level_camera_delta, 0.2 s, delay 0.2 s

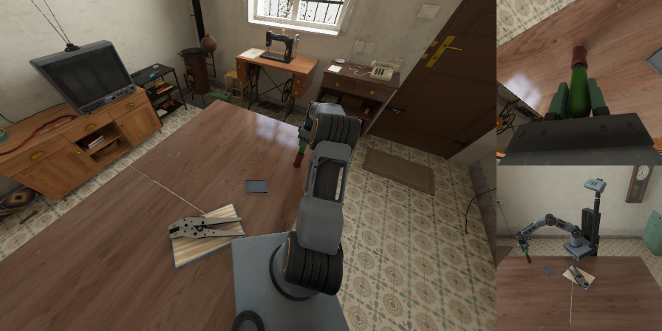R 291 599 623, 0 100 0, -69 0 -72, 31. Base. Camera 780, 0 78 62, 100 0 0

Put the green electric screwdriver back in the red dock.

R500508500500500500469 B500500500
